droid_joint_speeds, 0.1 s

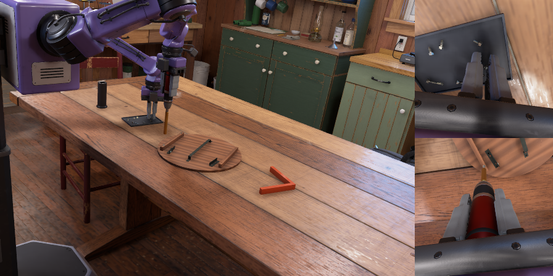R joints 133 44 45 118 -45 -79 -109, 437 -183 227, 0 0 -100, 15 -99 0, 31. L joints 80 20 72 69 -69 -79 -46, 561 96 22, 0 0 -100, 87 -49 0, 11. Torso joints 765. Base. Camera -372 -1288 639, 62 68 -38, 76 -63 12

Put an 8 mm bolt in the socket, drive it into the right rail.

[0.00, 0.00, 0.00, 0.00, 0.00, 0.00, -0.01, 1.00, -0.05, -0.01, -0.02, -0.05, -0.03, 0.06, -0.05, 0.91, 0.000, 0.000, 0.000, 0.00]
